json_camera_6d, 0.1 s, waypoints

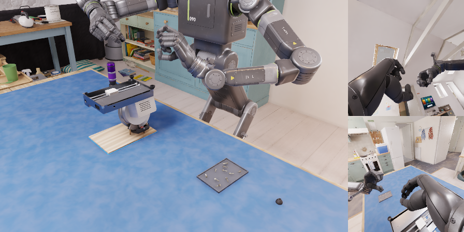R -183 -266 964, 70 70 15, -12 32 -94, 12, tips 16 33 124, 24 60 125, 6 60 125, -10 42 57, -22 42 52. L -61 -235 918, -97 -11 23, 4 82 56, 19, tips 17 -23 106, 17 -71 107, 6 -44 74, -10 -40 66, -21 -39 60. Base. Camera 621, 0 -87 -49
{"right": {"position": [-0.183, -0.266, 0.964], "rotation": [0.706, -0.639, -0.305, -0.115, 0.321, -0.940], "gripper": 0.012, "thumb": [0.016, 0.033, 0.124], "index": [0.024, 0.060, 0.125], "middle": [0.006, 0.060, 0.125], "ring": [-0.010, 0.042, 0.057], "little": [-0.022, 0.042, 0.052]}, "left": {"position": [-0.061, -0.235, 0.918], "rotation": [0.251, -0.557, 0.792, 0.045, 0.824, 0.565], "gripper": 0.019, "thumb": [0.017, -0.023, 0.106], "index": [0.017, -0.071, 0.107], "middle": [0.006, -0.044, 0.074], "ring": [-0.010, -0.040, 0.066], "little": [-0.021, -0.039, 0.060]}, "base": [0.000, 0.000, 0.000]}

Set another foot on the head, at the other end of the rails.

{"right": {"position": [-0.228, -0.236, 0.974], "rotation": [0.846, -0.463, -0.265, -0.093, 0.361, -0.928], "gripper": 0.000, "thumb": [0.016, 0.041, 0.122], "index": [0.023, 0.056, 0.124], "middle": [0.006, 0.057, 0.124], "ring": [-0.011, 0.043, 0.056], "little": [-0.021, 0.041, 0.052]}, "left": {"position": [-0.052, -0.219, 0.921], "rotation": [0.033, -0.638, 0.769, 0.520, 0.669, 0.532], "gripper": 0.019, "thumb": [0.017, -0.023, 0.106], "index": [0.017, -0.071, 0.107], "middle": [0.006, -0.044, 0.074], "ring": [-0.010, -0.040, 0.066], "little": [-0.021, -0.039, 0.059]}, "base": [0.000, 0.000, 0.000]}
